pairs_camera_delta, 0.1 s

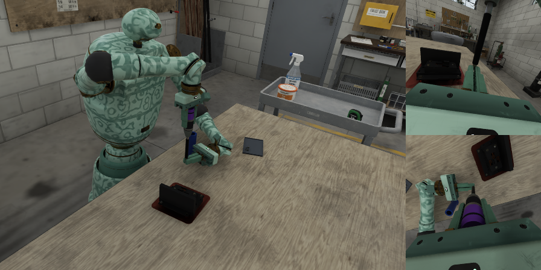R -52 -47 1118, -8 86 50, -62 35 -70, 35. L -62 102 1209, -73 22 -65, -67 -42 61, 3. Base. Camera 784, 9 -86 -50

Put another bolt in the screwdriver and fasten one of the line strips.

R: position x=+0 y=+1 z=+1 rotation rx=+0.1 ry=-0.1 rz=+0.1 grip=-10 | L: position x=+1 y=-2 z=+0 rotation rx=+1.9 ry=+1.2 rz=-1.7 grip=-3 | base forward=+0 left=+0 turn_left=+0.0
